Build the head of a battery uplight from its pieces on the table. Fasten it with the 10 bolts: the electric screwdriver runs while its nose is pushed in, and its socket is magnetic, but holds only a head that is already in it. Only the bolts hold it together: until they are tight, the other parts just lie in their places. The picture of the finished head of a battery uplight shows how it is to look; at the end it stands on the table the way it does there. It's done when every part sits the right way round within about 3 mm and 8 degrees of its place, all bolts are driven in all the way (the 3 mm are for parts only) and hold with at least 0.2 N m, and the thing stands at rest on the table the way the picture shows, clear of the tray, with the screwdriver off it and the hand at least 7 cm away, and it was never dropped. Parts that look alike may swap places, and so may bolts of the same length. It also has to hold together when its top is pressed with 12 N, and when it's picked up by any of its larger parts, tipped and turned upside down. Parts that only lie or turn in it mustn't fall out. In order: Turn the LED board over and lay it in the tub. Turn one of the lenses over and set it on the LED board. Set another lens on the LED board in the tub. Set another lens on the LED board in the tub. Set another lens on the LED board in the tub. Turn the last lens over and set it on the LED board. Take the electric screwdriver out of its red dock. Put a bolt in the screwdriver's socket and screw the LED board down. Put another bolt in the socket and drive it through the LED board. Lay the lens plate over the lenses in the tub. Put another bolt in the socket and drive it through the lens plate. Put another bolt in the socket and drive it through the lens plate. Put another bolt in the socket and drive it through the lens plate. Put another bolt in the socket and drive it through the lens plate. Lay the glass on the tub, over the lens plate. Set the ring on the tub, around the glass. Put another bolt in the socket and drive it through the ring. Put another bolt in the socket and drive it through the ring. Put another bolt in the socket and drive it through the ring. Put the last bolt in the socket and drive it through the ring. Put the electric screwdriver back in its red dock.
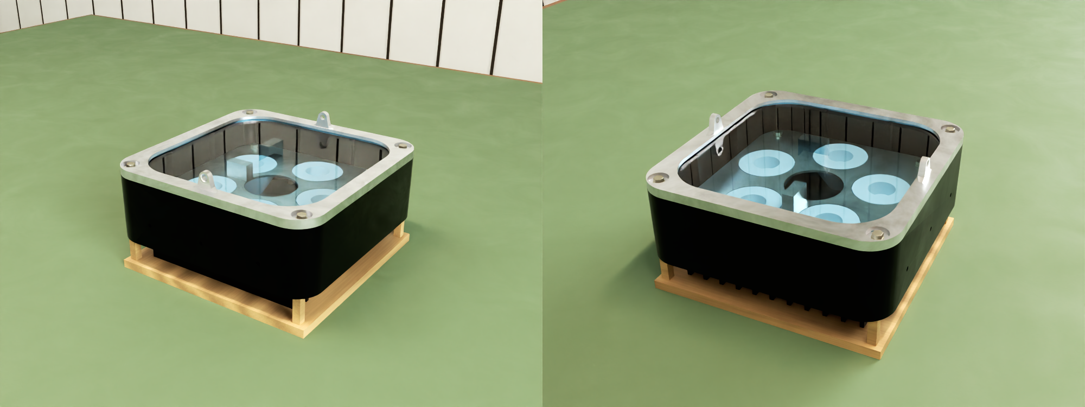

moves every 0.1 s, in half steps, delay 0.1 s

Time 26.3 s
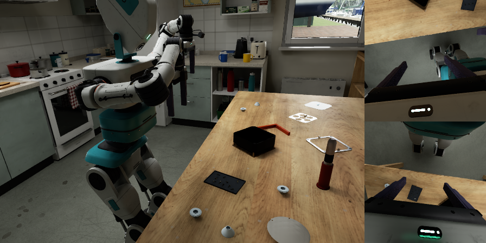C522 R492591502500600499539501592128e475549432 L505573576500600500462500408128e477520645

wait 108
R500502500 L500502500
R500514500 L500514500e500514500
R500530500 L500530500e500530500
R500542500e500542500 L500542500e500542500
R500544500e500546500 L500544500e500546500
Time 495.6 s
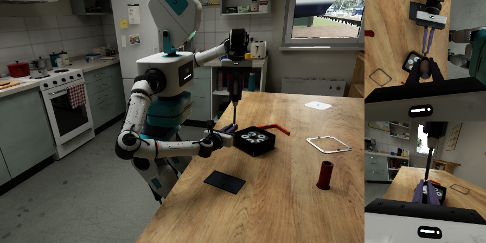C522 R557623519559503581581501441012e446604447 L556589519499600500405499532029e567538592

L499472502
L499474502
L500480500e491482500
L500488500
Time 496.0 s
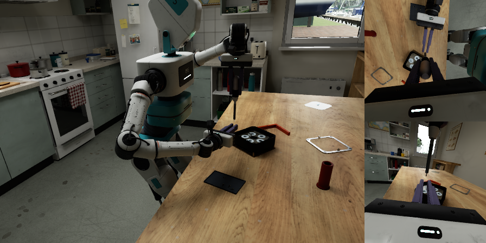C522 R557623519559503581581501441012e446604447 L556583519499600500405499532029e565535592

L500492500e495486502
hold
hold
hold
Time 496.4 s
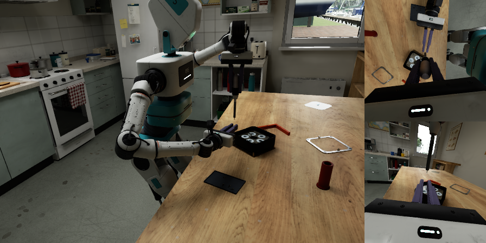C522 R557623519559503581581501441012e446604447 L556582519499600500405499532029e565534592

hold
hold
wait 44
R498500495496500503500 L503500504501498498500
R497502485493500505500 L510504510500490500500
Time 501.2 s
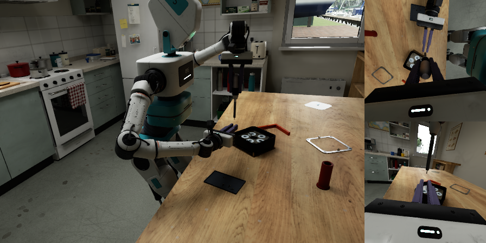C522 R556623519559504581581501441012e446603447 L556582519499600500405499532029e565534592

R493502471485500510500 L524512522500480500500
R486504454477498517500 L538522539500468500500
R480504437469498524500 L549530552500456500500
R475504420461500531500 L561536560500446500500
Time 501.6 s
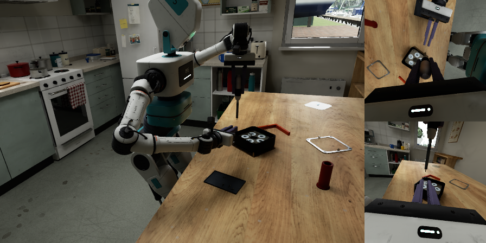C522 R554624511557521580581501442012e444589441 L563586526500600500401500513029e570536601

R471504411455500533500 L566540563502442501500e527514569
R470506409454500534500 L567540566502440501500
R471508407453500536500 L567538566502440501500
R471508402453500536500 L566540563500438500500
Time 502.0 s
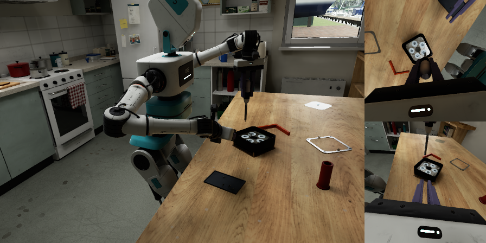C522 R548624491547559566581501441012e442575439 L577595540499600500405499468029e575540616

R469506397453500536500 L563544561500440500500
R466504395454500534500 L552550551501444498500e508518548
R463502396454500534500 L541552538503452499500
R462500398453500536500 L526546523502464501500
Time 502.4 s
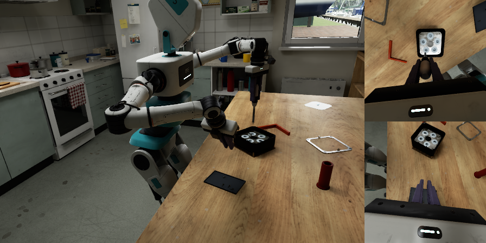C522 R541625469528587539580501440012e448575438 L590606552500600500428500431029e578545627

R464500403454500534500 L515538515500474500500
R468498417461498531500 L503524506500486500500
R472496435468498526500 L500512500
R481498456477498517500
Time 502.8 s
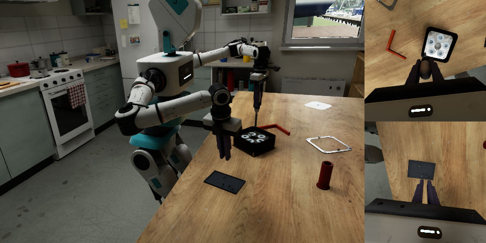C522 R534624449506599510579501439012e457576437 L593613555499600500440500420029e578548628

R488502475487498511500 L500500500
R496502491494498506500
hold
hold
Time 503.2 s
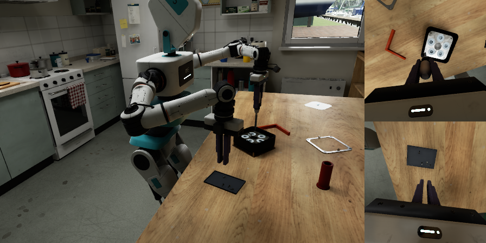C522 R532624444499600501580501439012e459576437 L593614555499600500440500420029e578548628

R499500502500500500500
hold
R500500500
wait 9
L494502503
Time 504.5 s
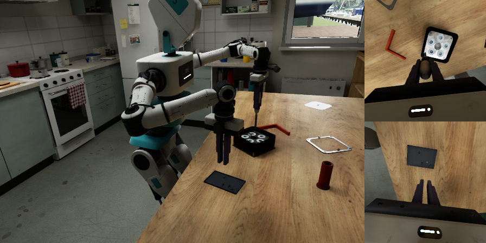C522 R532624444499600501580501439012e459576437 L593614555499600500440500420029e578548628

L486506509
L489508508
L495510502
L498510499500500500500
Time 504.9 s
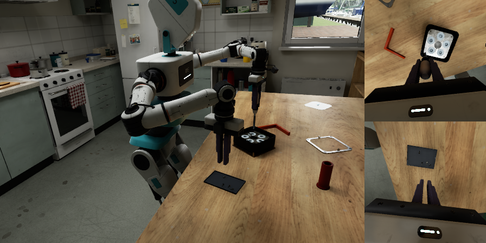C522 R532624444499600501580501439012e459576437 L591616556499600500440500420029e578549630

L501508498
L503506499e498496499
L501506498
L500504500
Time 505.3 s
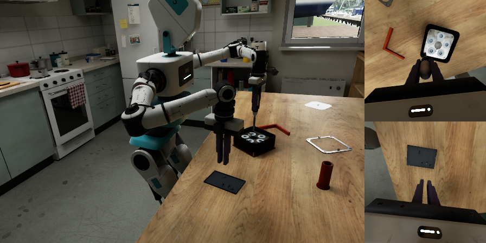C522 R532624444499600501580501439012e459577437 L592617556499600500440499420029e578549630

L500508500
hold
hold
hold
hold
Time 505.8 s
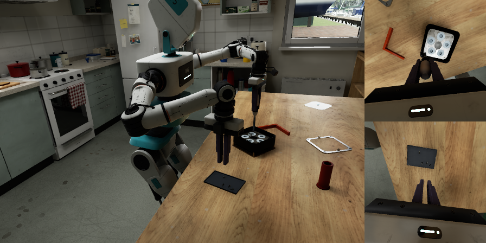C522 R532624444499600501580501439012e459577437 L591618556499600500440500420029e578549630

L501508498
hold
hold
L501506503
hold
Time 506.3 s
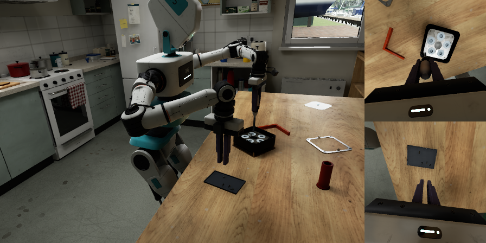C522 R532624444499600501580501439012e459577437 L591618555499600500440500420029e578549629

hold
hold
L500508500
hold
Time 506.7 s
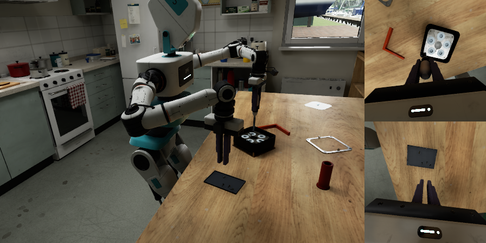C522 R532624444499600501580501439012e459577437 L591618556499600500440500420029e578549630

hold
hold
hold
hold
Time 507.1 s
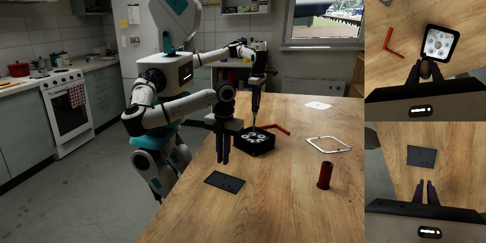C522 R532624444499600501580501439012e459577437 L591618556499600500440500420029e578549630

hold
hold
L502508501
hold
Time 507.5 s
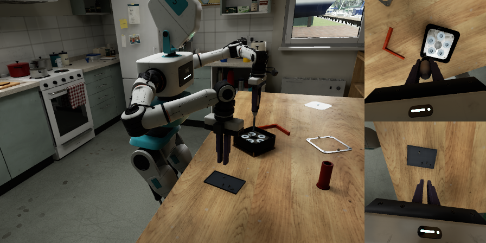C522 R531624444499600501580501439012e459577437 L591618556499600500440500420029e578549630

L503510499
hold
hold
hold
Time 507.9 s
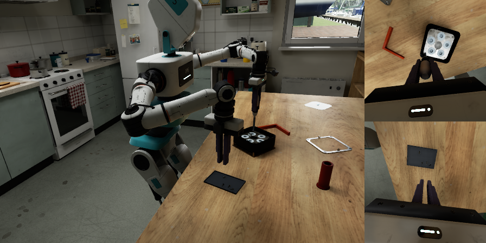C522 R531624444499600501580501439012e459577437 L591618556499600501441500419029e578549629

L502508501
L502510501
hold
hold
hold
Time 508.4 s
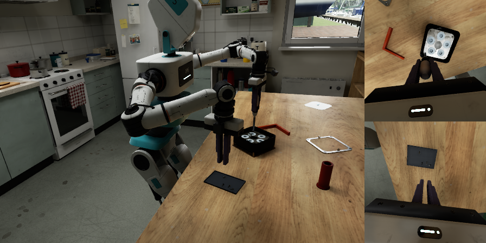C522 R531624444499600501580501439012e459577437 L591618556499600500440499420029e578550630

L503510499
hold
hold
hold
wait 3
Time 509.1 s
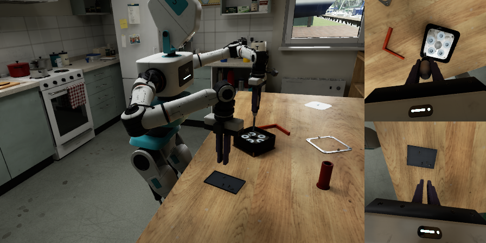C522 R531624444499600501580501439012e459577437 L591618556499600501440500420029e578550629

hold
hold
hold
L503506499
L503502499
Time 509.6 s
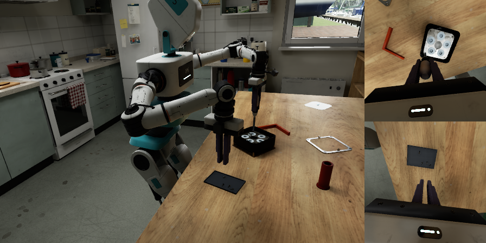C522 R531624444499600501580501439012e459577437 L591618556499600501440500420029e578550629

L503500499
L503500499
L503504499
L503508499
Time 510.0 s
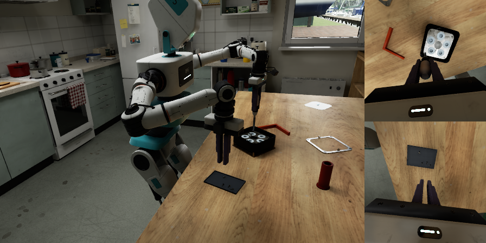C522 R532624444499600501580501439012e459577437 L591617556498600501440500420029e578549629

L503510499
hold
L503510499
hold
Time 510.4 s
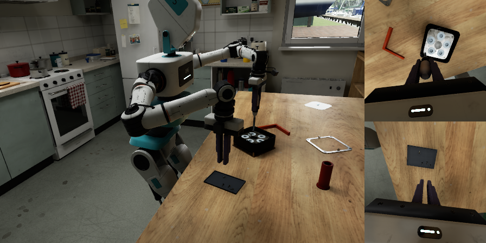C522 R532623444499600501580501439012e459577437 L591618556498600500441499419029e578550629

hold
hold
hold
L502508501
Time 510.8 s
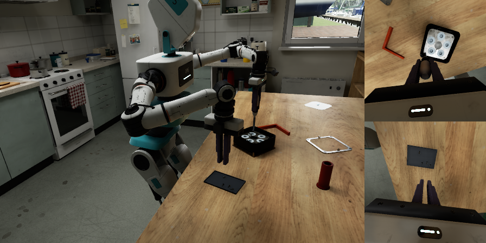C522 R531624444499600501580501439012e459577437 L591618556498600501440500420029e578550629

L501508503
L503508504
L504510502
hold
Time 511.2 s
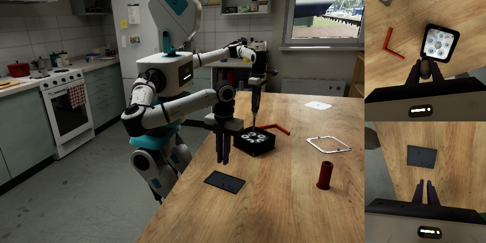C522 R531624444499600501580501439012e459577437 L591618556499600500440499420029e578550630

L503510499
hold
hold
L502510501
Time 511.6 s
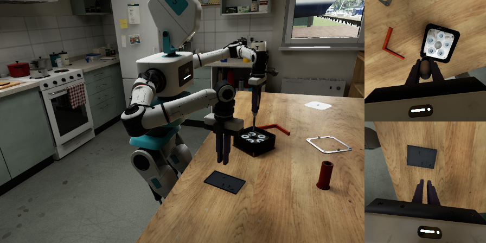C522 R531624444499600501580501439012e459577437 L591618556499600500440499420029e579550630

hold
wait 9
L503508499
L502502501
L500498500
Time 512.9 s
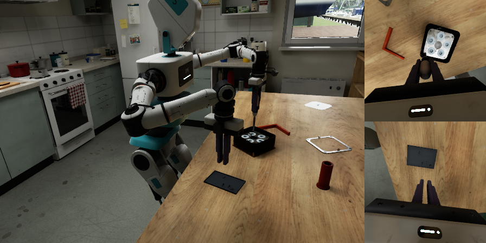C522 R531624444499600501580501439012e459577437 L591618556499600500440499420029e578550630

L503500499
hold
L503506499
L503508499
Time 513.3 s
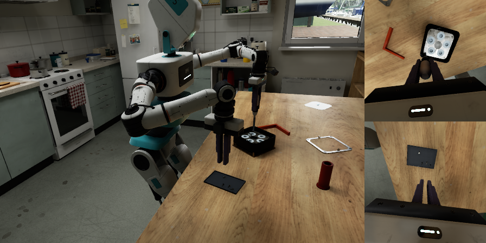C522 R532624444499600501580501439012e459577437 L591618556498600500440499420029e578550630

L503508499
L503510499
hold
L501508498
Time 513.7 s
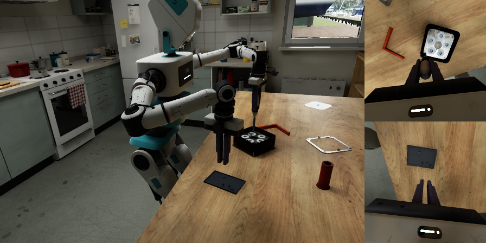C522 R532623444499600501580501439012e459577437 L592618556498600500441499419029e579550630

L504508497
hold
L502510501
L501510503
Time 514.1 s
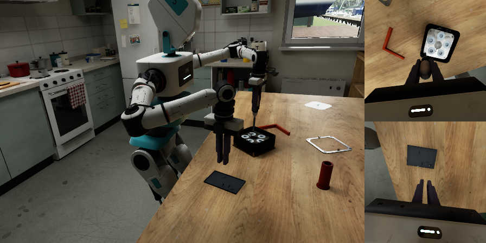C522 R531624444499600501580501439012e459577437 L591618556499600501440500420029e579550629

L503510504
hold
hold
L503510499
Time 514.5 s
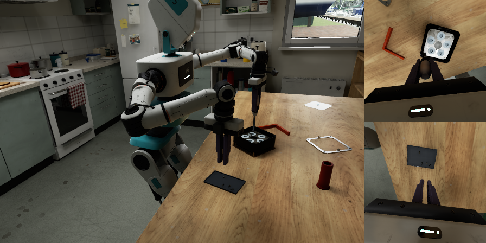C522 R531624444499600501580501439012e459577437 L591618556499600500440499420029e579550630

hold
L503510499
hold
hold
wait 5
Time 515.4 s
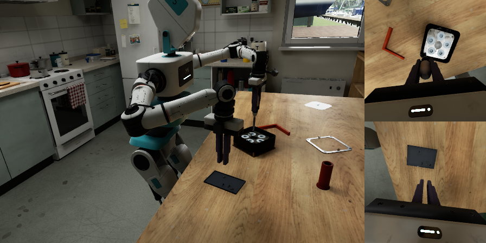C522 R531624444499600501580501439012e459577437 L591618556499600500440499420029e579550629

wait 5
L502506501
L502502501
L502498501
L503494499
L503488499
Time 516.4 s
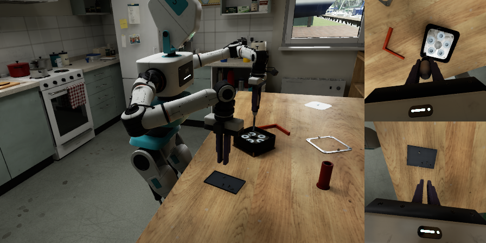C522 R532624444499600501580501439012e459577437 L591617556499600500440499420029e578550630

L504482497
L505476496
L503480495
L504490497
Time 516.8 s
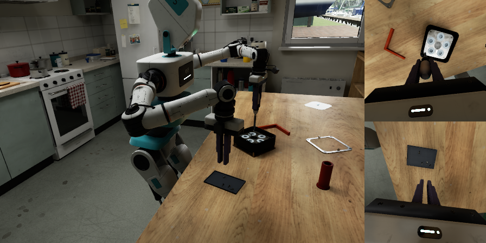C522 R532623444499600501580501439012e459577437 L592614555499600500440500420029e578548629

hold
hold
L500498500
hold
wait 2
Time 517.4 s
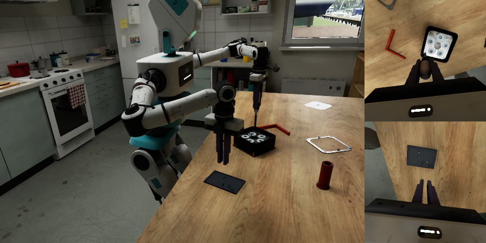C522 R532624444499600501580501439012e459577437 L593613555499600500440500420029e578548629

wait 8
L497502501
L495508504
L494512506e501498507
L496512503
L500508500
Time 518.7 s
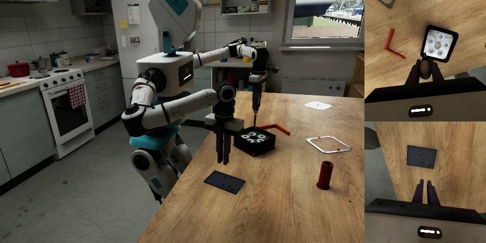C522 R532623444499600501580501439012e459576437 L592615556499600500440500420029e578548630

L500508500
L500506500
L500506500
L500508500
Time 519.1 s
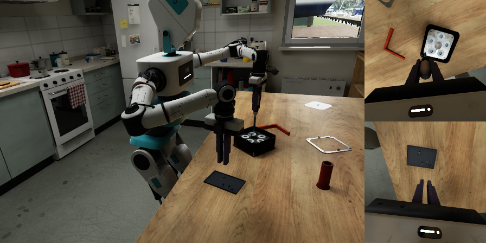C522 R532624444499600501580501439012e459576437 L592617555499600500440500420029e578549630

L500512500
hold
L500510500
hold
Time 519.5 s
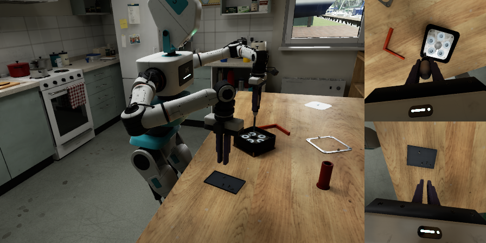C522 R531624444499600501580501439012e459576437 L592618556499600500440500420029e579549629

hold
hold
L503508499
hold
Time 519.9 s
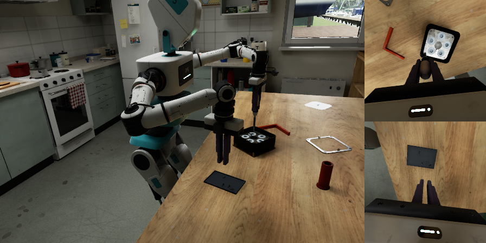C522 R531624444499600501580501439012e459576437 L592618556499600501440500420029e579550629

hold
L502506501
hold
hold
L503506499
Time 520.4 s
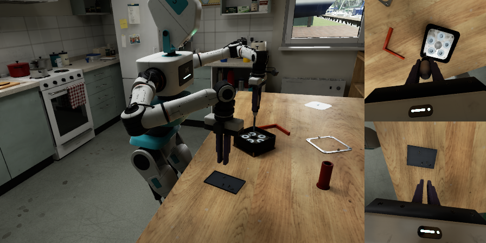C522 R531624444499600501580501439012e459576437 L592618556499600500440499420029e579550630

hold
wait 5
L503504499
L503500499
L503500499
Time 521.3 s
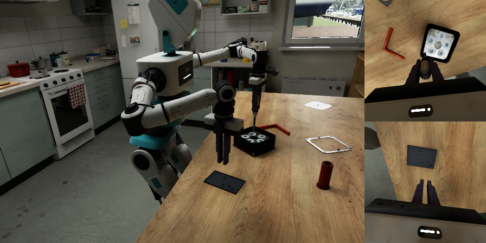C522 R532624444499600501580501439012e459576437 L592618556499600500440500420029e579549629

hold
L504504497
L503508499
L503510499
hold
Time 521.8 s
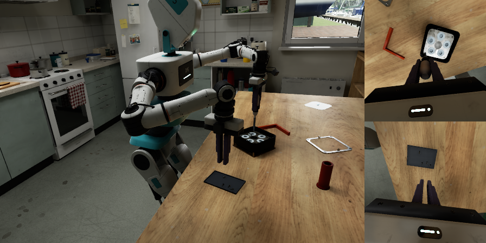C522 R532624444499600501580501439012e459576437 L592618555498600501440500420029e579550629

L503508499
hold
L503508499
hold
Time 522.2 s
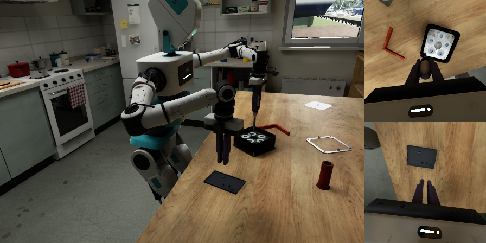C522 R531624444499600501580501439012e459576437 L592618555498600501440500420029e579550629

L504510500
L504510502
hold
hold
L504510502
